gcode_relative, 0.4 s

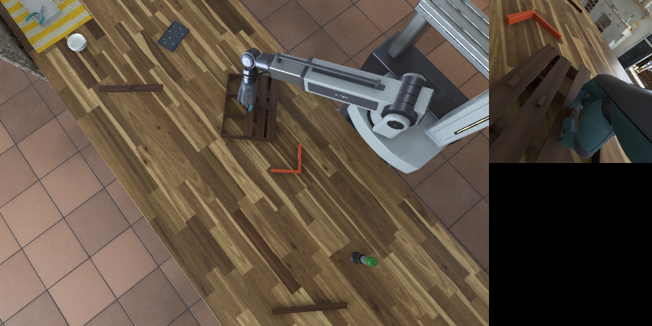R 371 -433 59, 0 -2 -100, 72 70 -1, 0, tips 18 33 104, 19 62 104, 7 33 70, -8 28 65, -16 31 56. Base. Camera 726 7 1434, -12 -17 -98, -78 62 -2

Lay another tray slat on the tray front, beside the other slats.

G91 G1 X-0.2 Y-0.8 Z-7.4 A-0.2 B-0.1 C0.2 S0.3
